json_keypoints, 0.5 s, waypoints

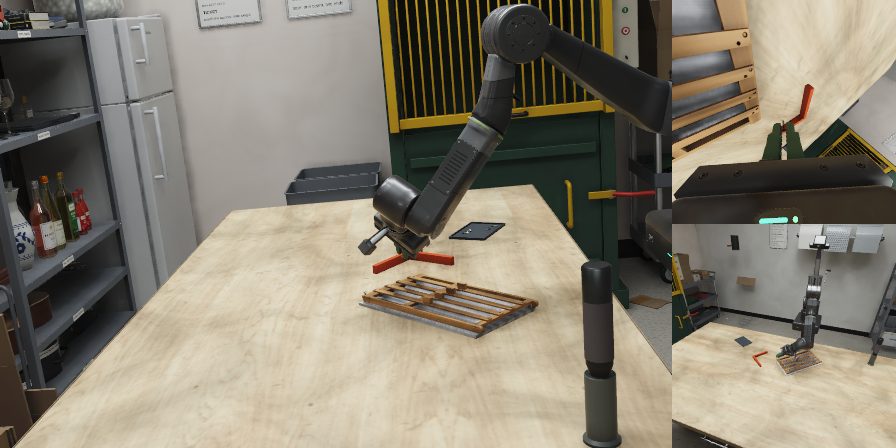R 669 -95 840, 1 -76 -65, 69 -47 55, 6. Base. Camera 612 1558 1312, 11 -97 -24, -99 -9 -11
{"arm": {"points": [667.8, -4.1, 918.5, 660.0, -88.6, 832.8, 678.2, -100.9, 847.2]}, "base": [0.0, 0.0, 0.000]}

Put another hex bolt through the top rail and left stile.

{"arm": {"points": [721.2, 117.4, 906.4, 708.8, 17.7, 839.6, 732.7, 14.7, 844.2]}, "base": [0.0, 0.3, 0.000]}
